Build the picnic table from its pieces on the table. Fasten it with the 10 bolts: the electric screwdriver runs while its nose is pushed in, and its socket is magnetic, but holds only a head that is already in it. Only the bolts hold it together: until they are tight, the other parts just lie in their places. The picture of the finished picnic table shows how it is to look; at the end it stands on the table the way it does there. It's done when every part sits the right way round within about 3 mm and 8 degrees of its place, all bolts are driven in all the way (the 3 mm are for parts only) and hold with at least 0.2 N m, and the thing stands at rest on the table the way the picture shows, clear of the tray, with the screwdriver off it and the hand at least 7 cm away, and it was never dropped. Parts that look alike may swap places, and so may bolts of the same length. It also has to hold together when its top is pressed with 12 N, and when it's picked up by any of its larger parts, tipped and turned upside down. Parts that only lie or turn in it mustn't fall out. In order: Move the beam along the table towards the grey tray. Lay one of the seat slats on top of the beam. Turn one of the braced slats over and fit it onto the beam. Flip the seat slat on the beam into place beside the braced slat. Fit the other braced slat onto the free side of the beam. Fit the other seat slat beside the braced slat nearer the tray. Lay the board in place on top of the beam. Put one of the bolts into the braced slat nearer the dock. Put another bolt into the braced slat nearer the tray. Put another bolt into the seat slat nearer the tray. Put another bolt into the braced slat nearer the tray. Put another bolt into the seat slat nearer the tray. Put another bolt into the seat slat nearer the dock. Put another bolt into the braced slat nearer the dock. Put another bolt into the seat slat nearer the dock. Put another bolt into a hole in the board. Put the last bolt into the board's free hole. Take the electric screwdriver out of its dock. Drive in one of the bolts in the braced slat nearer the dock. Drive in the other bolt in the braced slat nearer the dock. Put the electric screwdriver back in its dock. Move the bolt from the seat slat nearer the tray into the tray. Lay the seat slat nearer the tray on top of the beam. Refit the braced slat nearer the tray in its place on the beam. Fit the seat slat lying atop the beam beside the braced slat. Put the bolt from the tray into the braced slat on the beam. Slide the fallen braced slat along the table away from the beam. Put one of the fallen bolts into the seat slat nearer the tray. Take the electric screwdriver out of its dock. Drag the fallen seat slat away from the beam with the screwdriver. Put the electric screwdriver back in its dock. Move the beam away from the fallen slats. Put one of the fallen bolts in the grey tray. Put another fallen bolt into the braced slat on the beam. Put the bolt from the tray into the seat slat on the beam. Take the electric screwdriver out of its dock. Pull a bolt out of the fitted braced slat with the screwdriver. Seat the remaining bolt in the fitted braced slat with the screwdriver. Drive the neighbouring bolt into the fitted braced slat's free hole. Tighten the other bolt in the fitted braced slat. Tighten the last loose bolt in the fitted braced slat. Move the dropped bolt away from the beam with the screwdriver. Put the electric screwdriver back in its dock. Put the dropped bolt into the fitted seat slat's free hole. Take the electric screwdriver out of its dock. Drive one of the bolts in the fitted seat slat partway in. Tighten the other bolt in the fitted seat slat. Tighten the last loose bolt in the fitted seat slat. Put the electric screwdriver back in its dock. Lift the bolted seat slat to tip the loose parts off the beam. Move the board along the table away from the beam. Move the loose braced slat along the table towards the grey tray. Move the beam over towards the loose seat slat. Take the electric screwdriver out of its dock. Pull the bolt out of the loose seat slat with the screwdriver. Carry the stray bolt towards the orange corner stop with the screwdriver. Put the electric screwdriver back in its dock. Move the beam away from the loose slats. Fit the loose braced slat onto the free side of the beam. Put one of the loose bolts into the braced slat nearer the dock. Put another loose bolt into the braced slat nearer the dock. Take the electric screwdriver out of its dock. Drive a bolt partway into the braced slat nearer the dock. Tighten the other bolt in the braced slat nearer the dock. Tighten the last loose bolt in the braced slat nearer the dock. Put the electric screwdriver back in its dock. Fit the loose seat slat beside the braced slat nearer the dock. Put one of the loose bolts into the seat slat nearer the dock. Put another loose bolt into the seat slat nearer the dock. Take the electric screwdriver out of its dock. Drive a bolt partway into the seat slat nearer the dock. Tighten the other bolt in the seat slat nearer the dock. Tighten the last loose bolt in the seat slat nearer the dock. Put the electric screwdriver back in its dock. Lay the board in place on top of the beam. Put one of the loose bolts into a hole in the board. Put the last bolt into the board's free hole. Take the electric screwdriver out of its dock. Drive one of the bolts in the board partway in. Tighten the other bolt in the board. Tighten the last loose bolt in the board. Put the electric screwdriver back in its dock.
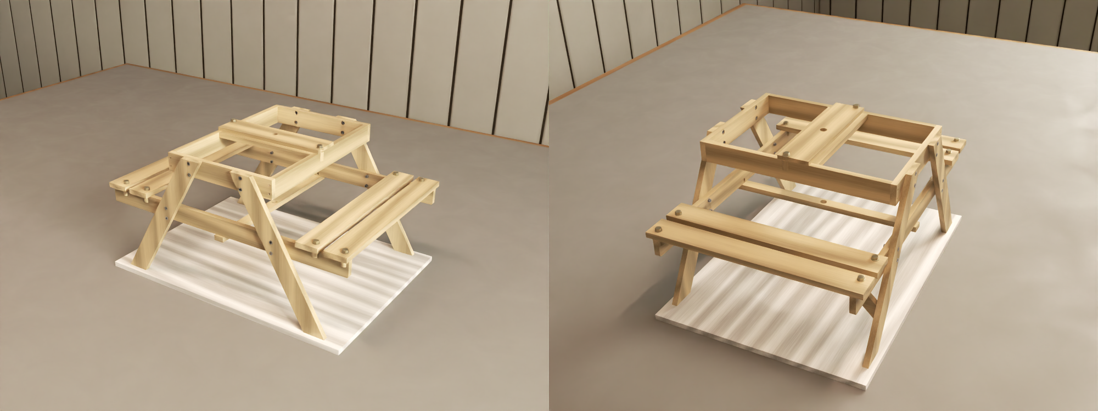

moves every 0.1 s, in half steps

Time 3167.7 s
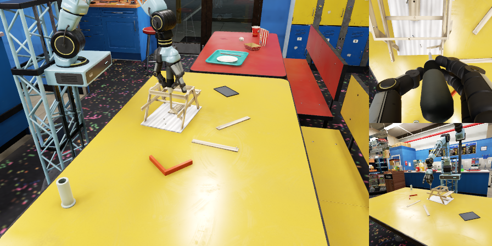C530 R480618560505600498590495457024t500478675i530518678m500525678r470595677e408468605

R557470469501480498500e527514492
R573486462503476499500
R580502461502474501500
R579516458500474500500
R577528462499474497500
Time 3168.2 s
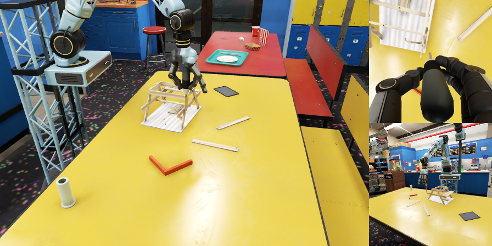C530 R500618550504600501598496479024t500478675i530518678m500525678r470595677e421475600

R571538465499476497500
R561546471501480498500
R549546481501484498500
R534540487499488497500
R518530492499494497500
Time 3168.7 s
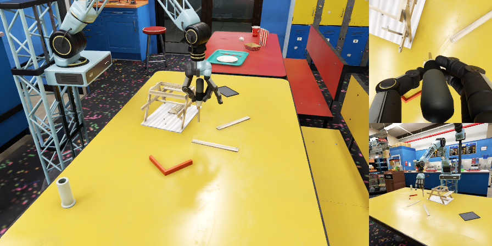C530 R514630544504600501600496495024t500478675i530518678m500525678r470595677e436487592

R505520498
R500508500
hold
hold
hold
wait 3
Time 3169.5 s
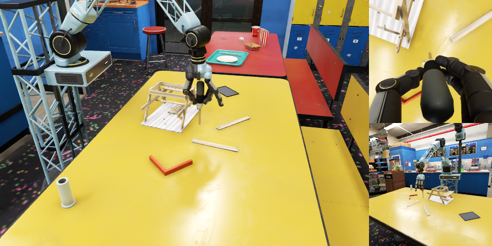C530 R514632543505600501600495495024t500478675i530518678m500525678r470595677e437488591

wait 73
R500496500
R502486496
R503472490
R504452480
R501442469500502500500
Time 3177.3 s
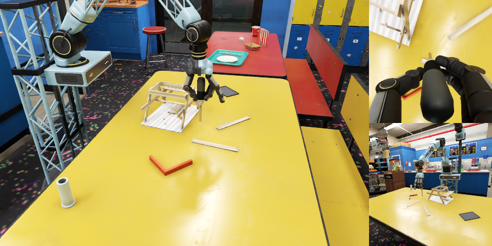C530 R515625540505600501600495495024t500478675i530518678m500525678r470595677e435487591

R489444458500506500500
R470454450500512500500
R450470441502518501500
R435482436502520501500
R427490434500522500500
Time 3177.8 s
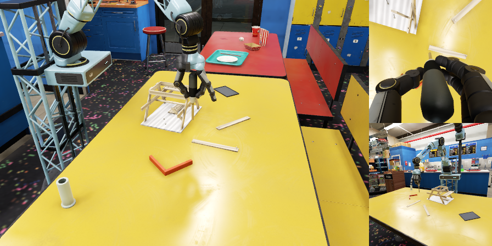C530 R505616527505600501598496482024t500478675i530518678m500525678r470595677e428482587

R423494436500524500500e474486486
R423494436500524500500
R421496435500522500500
R419494436500522500500
R419492436500524500500
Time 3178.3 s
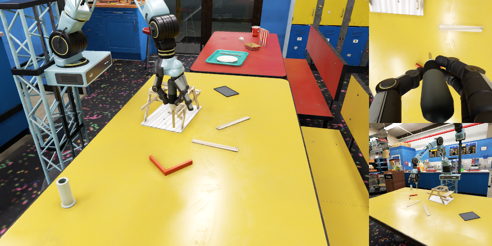C530 R482615508506600500591495459024t500478675i530518678m500525678r470595677e421478581

R420494437499524502500
R420494434499522502500
R419494436500522500500
R419492436500524500500
R421492435500524500500
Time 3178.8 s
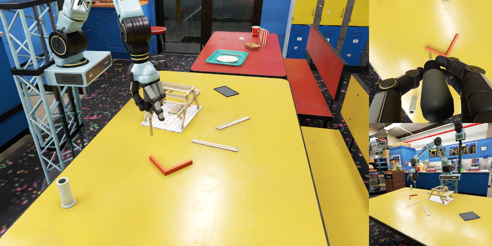C530 R460614490505600499580495440024t500478675i530518678m500525678r470595677e415477575

R424492434502522501500e494504474
R422494433499522502500
R424496434499524502500
R422494438500524500500
R420492437500522500500
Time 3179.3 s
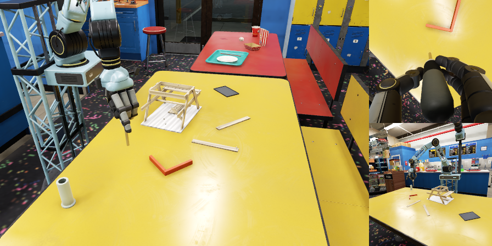C530 R439613472504600498565496424024t500478675i530518678m500525678r470595677e412478566

R420492437500522500500
R423494436500524500500
R426494435497524501500
R425494437497524501500
R424494439500522500500
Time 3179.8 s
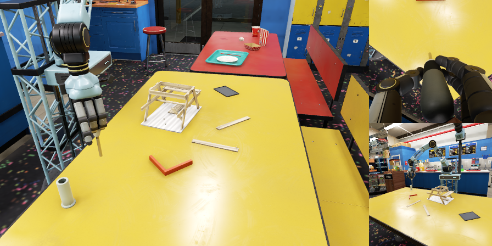C530 R419612455504600497547495412024t500478675i530518678m500525678r470595677e409481556

R422494438500522500500
R422496438498524499500
R424496439498524499500
R429498442500520500500e493526453
R439504449500518500500
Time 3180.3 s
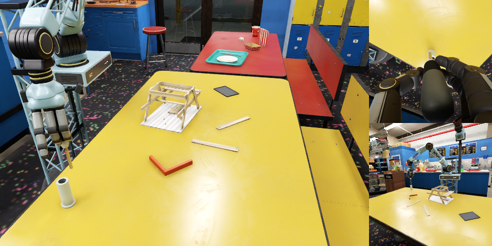C530 R400612440503600497529496405024t500478675i530518678m500525678r470595677e406487543

R455510465497514501500
R471510478497510501500
R485510490
R496508498
hold
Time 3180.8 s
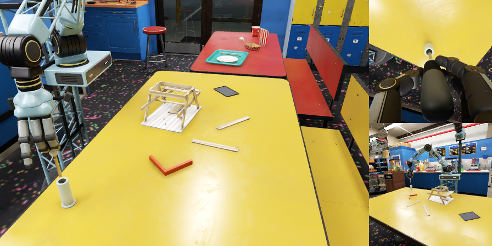C530 R393615434502600496522495403024t500478675i530518678m500525678r470595677e405490537

hold
hold
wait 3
R500498500501500498500
hold
hold
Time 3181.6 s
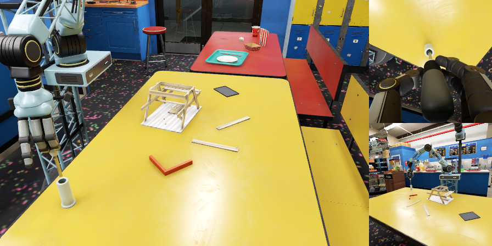C530 R393615434503600496522495403024t500478675i530518678m500525678r470595677e405490537

hold
R499500502
R499504502
R499514502
R496524503
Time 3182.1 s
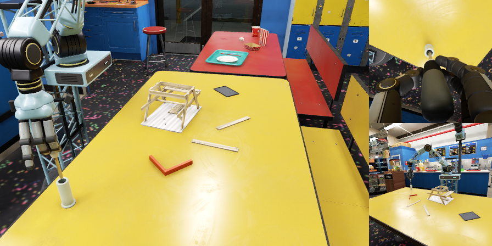C530 R393618434503600496522495403024t500478675i530518678m500525678r470595677e405491537

R496538503
R497550501
R499562502
R499566502
R499562502500500500500
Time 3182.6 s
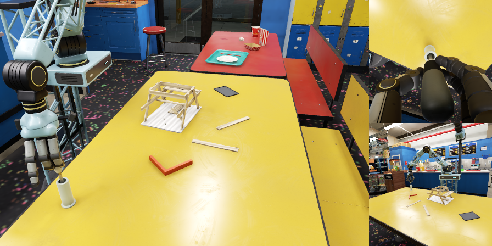C530 R392632434503600496522496403024t500478675i530518678m500525678r470595677e406497530

R502552501
R502540501e510524485
R502528501
R501516503
R499506502
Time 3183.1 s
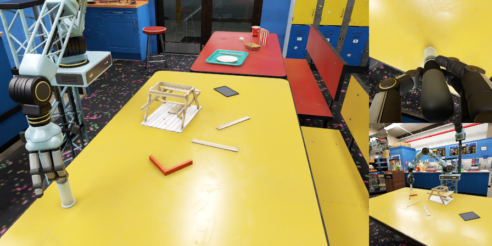C530 R393643434503600496522496403024t500478675i530518678m500525678r470595677e408502526

hold
R502498501
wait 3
R500498500
R500502500
R499504502
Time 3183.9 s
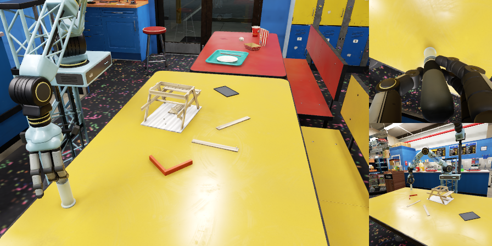C530 R393644434503600496522496403024t500478675i530518678m500525678r470595677e408503526

R499502502
R497502501
R498504499
R500496500
R499494502i500480491
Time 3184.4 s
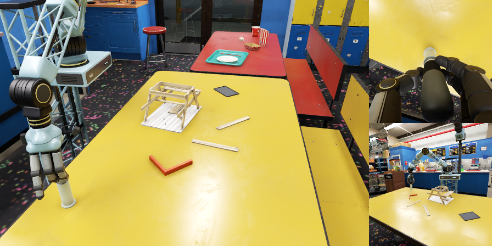C530 R393644434503600496522496403024t500478675i530518677m500525678r470595677e408503526

hold
hold
hold
hold
hold
R497500501t500521491i500482492m500481493
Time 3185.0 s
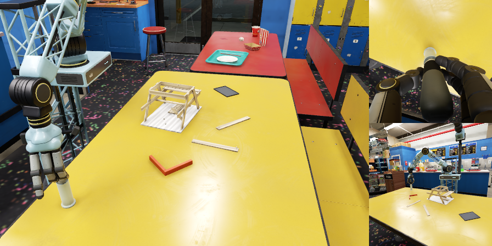C530 R393644434503600496522496403024t500478675i530518677m500525678r470595677e408503526

Rt500509497i500492497m500491498
Rt500499500i500500501m500500501
Ri500501500m500501500
hold
Rt500500499i500500499m500500499
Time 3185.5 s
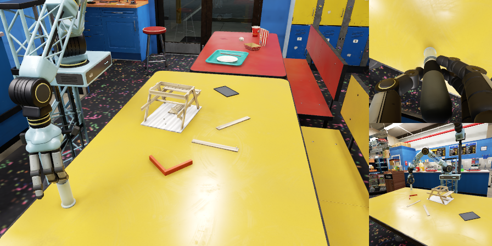C530 R393644434503600496522495403028t500476676i530520678m500528678r470595677e408503526

Rt500499499i500501499m500501499
Rt500494500i500506500m500505500r500505497
Rt500488500i500514500m500510500r500517491
Rt500486500i500519500m500512500r500520488
Rt500488500i500515500m500511500r500516490
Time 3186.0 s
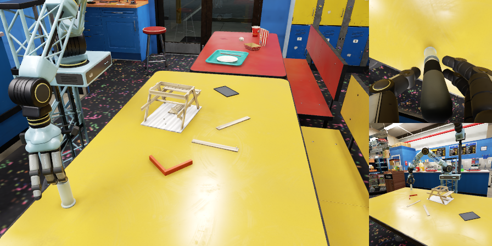C530 R392644434503600496522496403050t500465675i530535678m500538678r470611668e408503526

Ri500507500m500505500r500514490
Rm500501500r500511492
R500494500i500499500m500498500
R500488500r500503497
R502474501m500498500r500502498
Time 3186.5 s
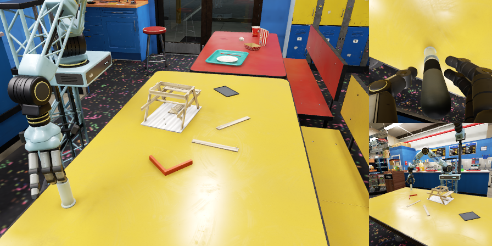C530 R392642434503600496522496403057t500460675i530539678m500540678r470622660e408502526

R502460501r500503497
R502442501r500504496
R502426501
R502412501r500504496
R502406501r500503497
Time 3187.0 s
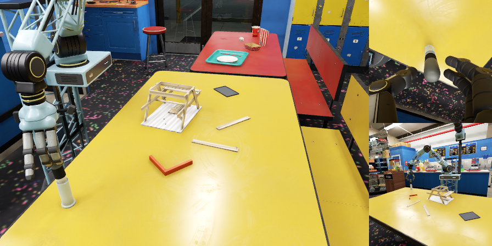C530 R393623435503600496522495403056t500460675i530539678m500539678r470621660e406494533

R500410500
R498420499e497476528
R498440499r500503497
R501462498
R498480499
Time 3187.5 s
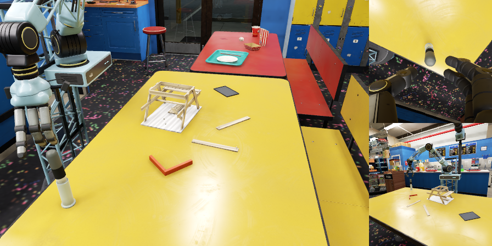C530 R393607434503600496522495403056t500460675i530539678m500539678r470620661e404488540

Rr500503497
R500500500
Rr500503497
Rr500503497
Rr500503497
Rr500503497
Rr500504497
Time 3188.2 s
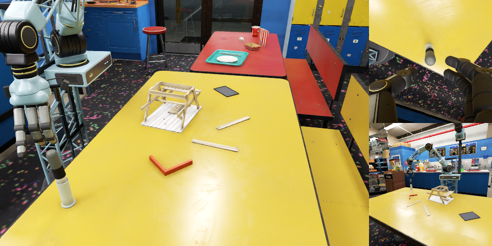C530 R393606434503600496522496403056t500460675i530539678m500539678r470616664e404488540

hold
hold
Rr500505496
Rr500505496
Rr500504496
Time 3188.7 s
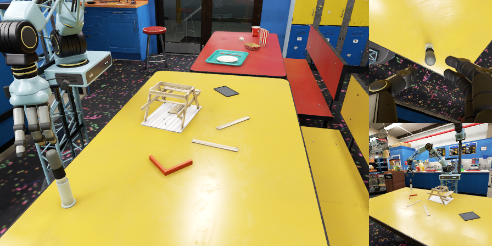C530 R393606434503600496522496403056t500460675i530539678m500539678r470622659e404488540

hold
Rr500503497
Rr500503497
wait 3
Rr500503497
hold
hold
Rr500503497
hold
Rr500503497
Rr500503497
Rr500503497
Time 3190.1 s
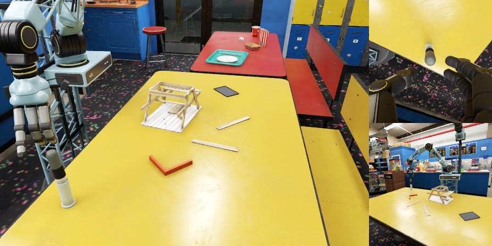C530 R393606434503600496522496403056t500460675i530539678m500539678r470617664e404488540

Rr500503497
Rr500504496
hold
Rr500506495
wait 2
Rr500505496
Rr500505496
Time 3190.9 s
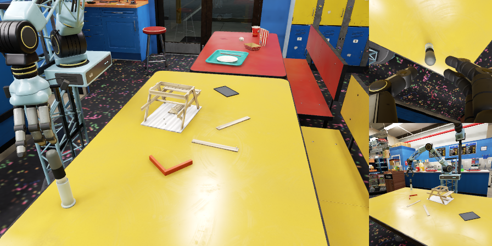C530 R393606434503600496522496403056t500460675i530539678m500539678r470618663e404488540

Rr500505496
Rr500504496
Rr500503497
hold
hold
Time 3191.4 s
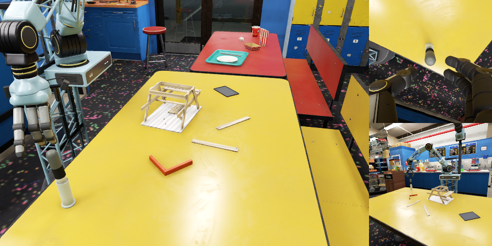C530 R393606434503600496522496403056t500460675i530539678m500539678r470624657e404488540

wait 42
Rt500496502i500503502m500503501r500498502
Rt500487504i500517504m500515503r500490508
Rt500469506i500529504m500535504r500478516
Rt500457501i500542500m500539501r500473517
Rt500463497m500536496r500475513
Rt500476495i500520496
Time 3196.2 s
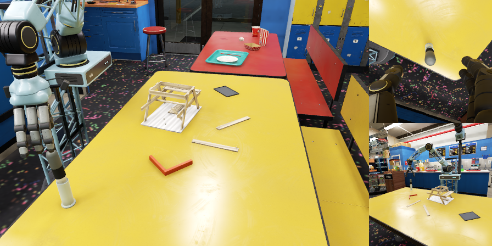C530 R393606434503600496522496403126t500426681i530575682m500575682r470601673e404488540

Rt500487496i500510497r500493503
Rt500491497i500506498
Rt500496499
hold
hold
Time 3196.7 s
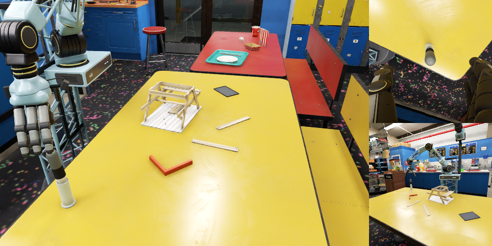C530 R393606434503600496522496403152t500407676i530590678m500590678r470591678e404488540

hold
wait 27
R505498507
R511498517500498500500
R522496535500496500500
R535496553500494500500
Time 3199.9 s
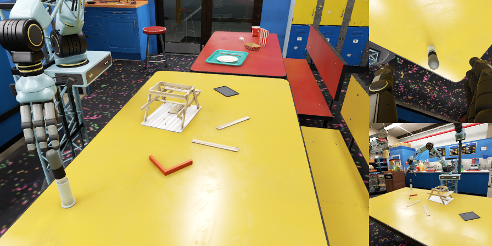C530 R396606439503600496524496403152t500407676i530590678m500590678r470591678e404486544

R545494569499492502500
R550492581501490503500
R554492586502490501500
R557494585502490501500
R558498587502490501500
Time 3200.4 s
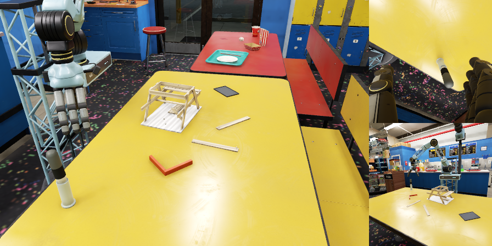C530 R410604461502600496532495406152t500407676i530590678m500590678r470591678e404476561

R557504589502490501500
R555508588502490501500e498478558
R551512586503490499500
R554512586503490499500
R553512587502490501500
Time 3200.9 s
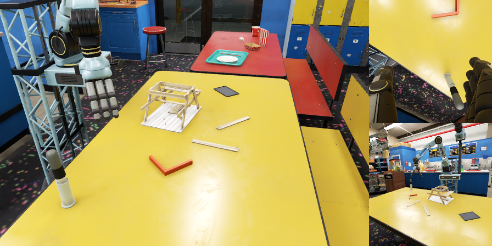C530 R425607485503600497541496409152t500407676i530590678m500590678r470591678e402470577

R557512589502490501500
R558512590502490501500
R558512590500490500500
R558514590500490500500
R557516589502490501500
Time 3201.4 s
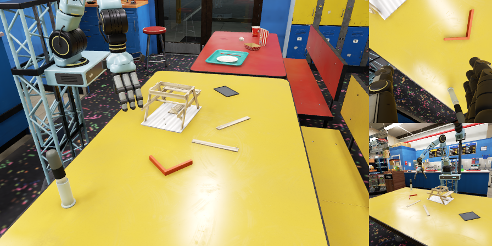C530 R441611510502600497549496413152t500407676i530590678m500590678r470591678e400466589

R556516587502490501500e505498537
R556516587503488499500
R557516589503488499500
R554516586500490500500
R555516584500490500500
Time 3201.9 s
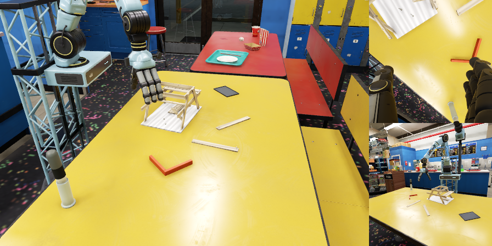C530 R456615534502600497558497419152t500407676i530590678m500590678r470591678e401466598

R553516583503490499500
R552516580503490499500
R556516582500490500500
R556516587500490500500
R557518589503490499500
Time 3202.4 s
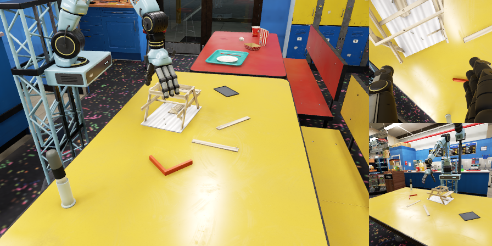C530 R469619554501600498565497424152t500407676i530590678m500590678r470591678e405467606

R556520587503490499500e529512536
R556518587500490500500
R554518586500490500500
R553518583503490499500
R551518582503490499500
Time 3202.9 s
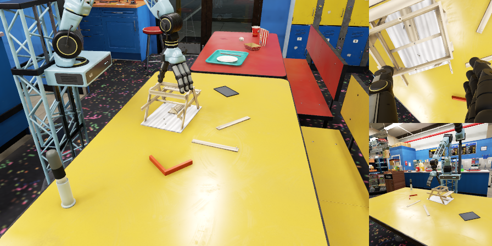C530 R484625577501600498572498430152t500407676i530590678m500590678r470591678e413471616

R554520586501490498500
R553522587501490498500
R553522587500490500500
R556524587502490501500
R556524587503490499500
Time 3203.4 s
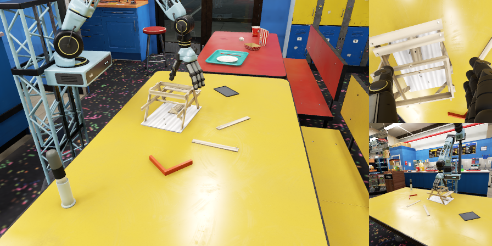C530 R500631604500600499578499438152t500407676i530590678m500590678r470591678e422478626

R556524587501490498500
R554522586501490498500
R555520588501490498500e530534546
R553520583501490498500
R550522584500490500500
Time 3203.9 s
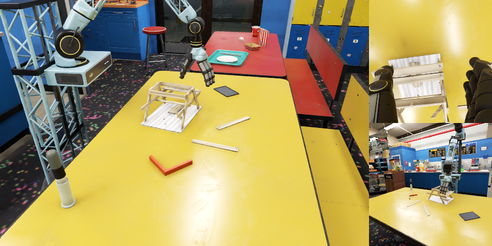C530 R515637627501600499584499446152t500407676i530590678m500590678r470591678e431487638

R551526582502490501500
R551530582503490499500
R551532582501490498500
R551532582501492498500
R554536581501492498500
